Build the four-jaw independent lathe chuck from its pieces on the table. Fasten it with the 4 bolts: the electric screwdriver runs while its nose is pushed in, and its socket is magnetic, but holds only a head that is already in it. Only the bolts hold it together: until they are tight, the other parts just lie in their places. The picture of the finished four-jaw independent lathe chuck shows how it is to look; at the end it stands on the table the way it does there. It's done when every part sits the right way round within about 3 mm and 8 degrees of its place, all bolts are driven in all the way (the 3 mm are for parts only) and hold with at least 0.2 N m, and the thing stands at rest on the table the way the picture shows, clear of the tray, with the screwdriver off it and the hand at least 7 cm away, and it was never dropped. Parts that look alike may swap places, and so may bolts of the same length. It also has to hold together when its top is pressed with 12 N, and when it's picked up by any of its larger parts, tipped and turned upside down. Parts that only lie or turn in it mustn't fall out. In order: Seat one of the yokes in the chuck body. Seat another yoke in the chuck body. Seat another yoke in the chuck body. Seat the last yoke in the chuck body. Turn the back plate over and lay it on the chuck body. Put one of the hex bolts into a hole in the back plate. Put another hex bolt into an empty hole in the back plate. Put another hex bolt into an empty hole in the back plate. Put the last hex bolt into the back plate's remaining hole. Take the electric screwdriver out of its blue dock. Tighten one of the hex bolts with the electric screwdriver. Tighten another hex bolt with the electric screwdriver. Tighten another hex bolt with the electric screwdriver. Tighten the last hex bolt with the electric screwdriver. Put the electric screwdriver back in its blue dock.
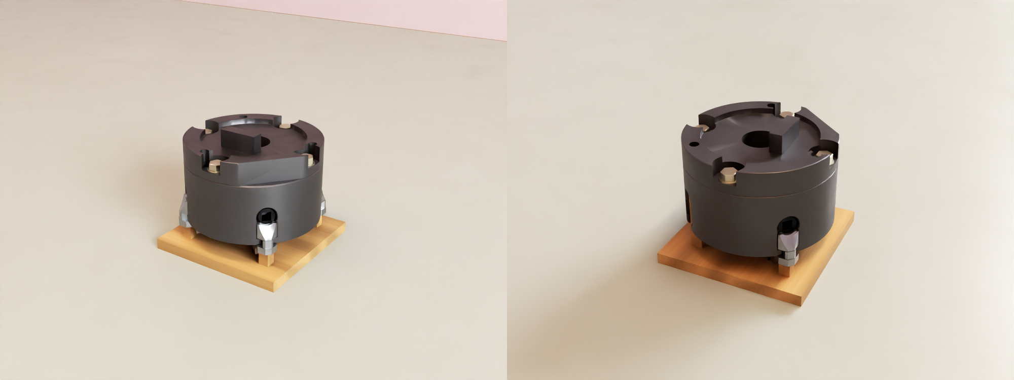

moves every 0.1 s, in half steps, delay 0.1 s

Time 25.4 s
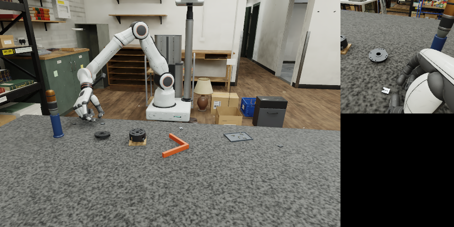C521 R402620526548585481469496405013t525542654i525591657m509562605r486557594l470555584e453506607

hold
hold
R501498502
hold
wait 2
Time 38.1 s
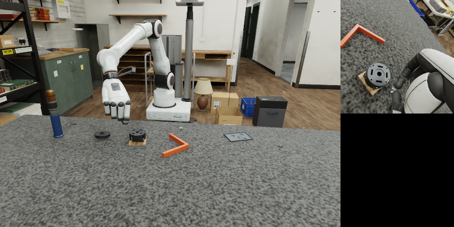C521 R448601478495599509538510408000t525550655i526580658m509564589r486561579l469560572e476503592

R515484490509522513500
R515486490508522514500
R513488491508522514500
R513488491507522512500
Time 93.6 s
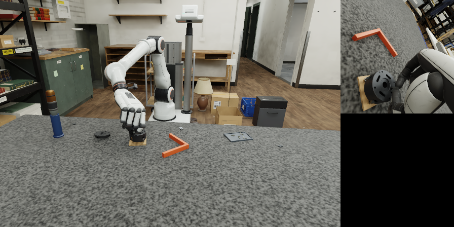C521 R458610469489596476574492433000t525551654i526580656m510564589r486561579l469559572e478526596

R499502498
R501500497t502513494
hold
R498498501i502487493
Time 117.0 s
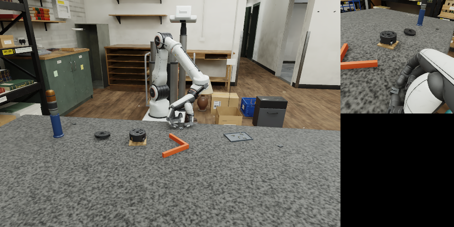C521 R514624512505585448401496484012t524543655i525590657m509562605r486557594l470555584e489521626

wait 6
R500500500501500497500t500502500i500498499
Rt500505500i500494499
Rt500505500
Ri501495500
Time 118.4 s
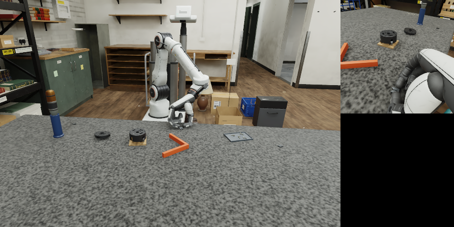C521 R514624512505586449401497484001t525549655i526581657m509562605r486557594l470555584e489521626

Rt500504500i500495500
Rt500500499i500499499
Rt500502498i501497497m500500498r500501498l500500499
Rt500505497i501495496m500499495r500500496l501500496
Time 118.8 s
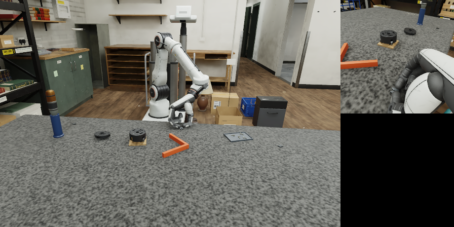C521 R514624512506586449401497484000t525550655i526580657m509562605r486557594l470555584e489521626

R497500499r500500496
Rt501507497i501494497m500500495r500500496l501501496
R498502501m500500495r500500496l501501496
Ri501494498r500500496
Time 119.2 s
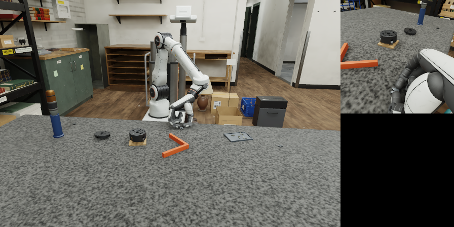C521 R514624512506586449401497484000t524550655i526579656m509562598r486557588l471556579e489521626

R498500501m500500496r499501496l500501497
Rm500500496r499501496l500501497
Ri501494497m500500496r499501496l500501497
Rm500501496r500501496l500501497
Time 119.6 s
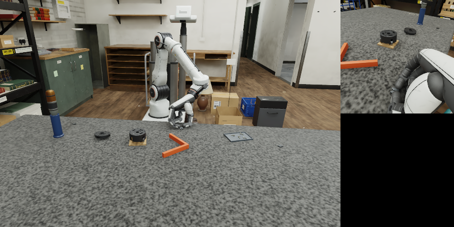C521 R514624512506586449401497484000t525550654i526579657m509562593r486557583l470558575e489521626

hold
Rm500502498r500502498l500501498
Rm500502498
Rr499502499l500501499
Rr499502499
hold
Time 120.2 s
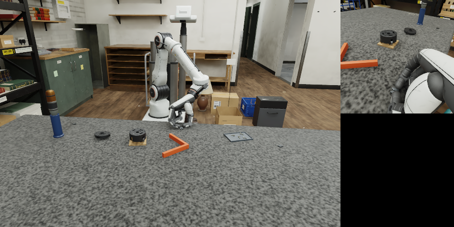C521 R514624512506586449401497484001t525550654i526579657m509564589r485561580l469560572e489521626

hold
R498496501r500501499
R498492501t500506498
R500484500
R498478501
R498476501
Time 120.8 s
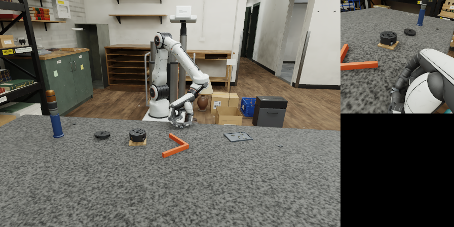C521 R514622512505586449401497484001t524550655i526579657m509564589r486561579l469560572e488521627

R496478502
R498482501
R498486501
hold
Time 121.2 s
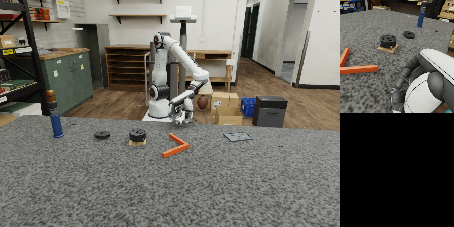C521 R514618512506586449401497484001t524550655i526579657m509564589r486561579l469560572e487521628

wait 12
Rt501507497
hold
hold
hold
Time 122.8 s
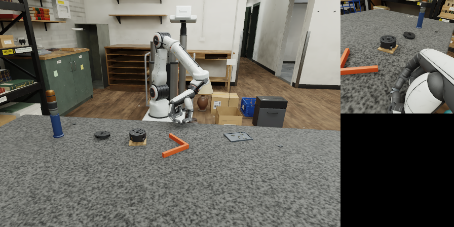C521 R514618512505586449401497484001t524550655i526579657m509564589r486561579l469560572e487521628

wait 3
R497498499
R494494497503500501500
R487490493506498503500
R479488486512496505500
R471486479517494507500
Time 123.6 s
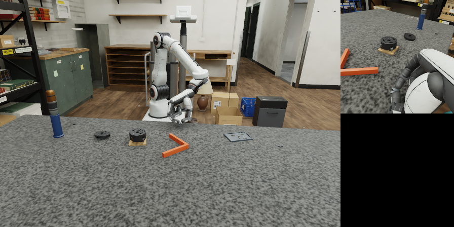C521 R511616510504588453402495482001t524550655i526579657m509564589r486561579l469560572e487521628

R463482472523492508500
R456478469524490512500
R454476470524490512500
R454476468524490512500
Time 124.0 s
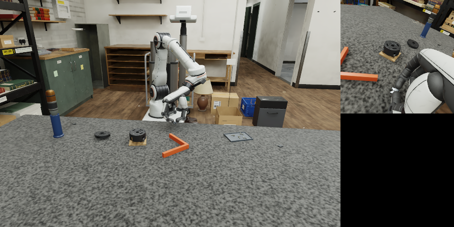C521 R502612505500595470404492474001t524550655i526579657m509564589r486561579l469560572e488522623

R453476471526488511500
R452476473526486511500
R451476472524484512500
R450478470524484512500
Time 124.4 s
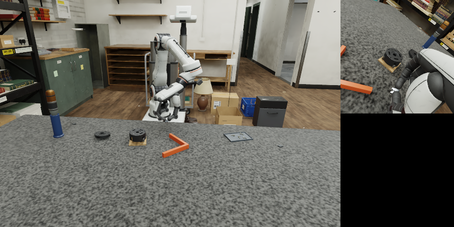C521 R492608499494599490408490462001t524550655i526579657m509564589r486561579l469560572e489523616

R450480470525484514500
R450480470525484514500
R452482469525482514500
R452482469528480514500
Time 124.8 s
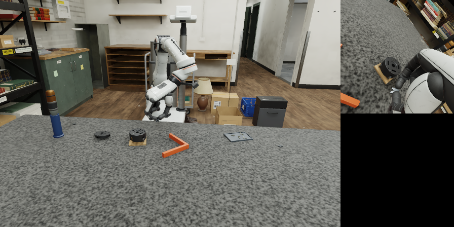C521 R481603493484598508415491449001t524550655i526579657m509564589r486561579l469560572e490526607

R449484468528480514500
R446486467528480514500
R444492467529480516500
R442500467532480517500
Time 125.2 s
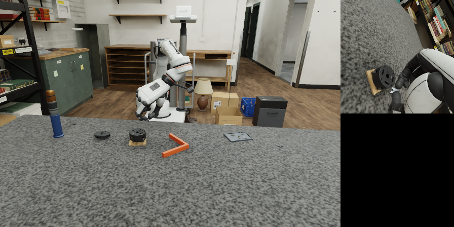C521 R469600486471592527424495435001t524550655i526579657m509564589r486561579l469560572e490531595

R448508471528480514500
R458510477524482512500
R469510485518488508500
R481508490511492508500
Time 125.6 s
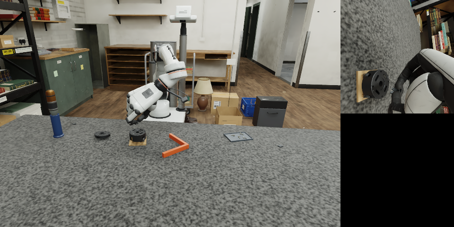C521 R459602481459582540433503426001t524550655i526579657m509564589r486561579l469560572e489538585

R491502496505496504500t502506497
hold
hold
hold
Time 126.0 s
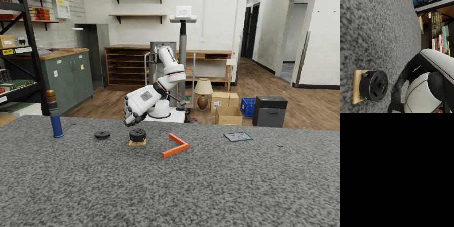C521 R458603480457580541434503425001t525550655i526579657m509564589r486561579l469560572e489539583

hold
hold
Rt500506497
hold
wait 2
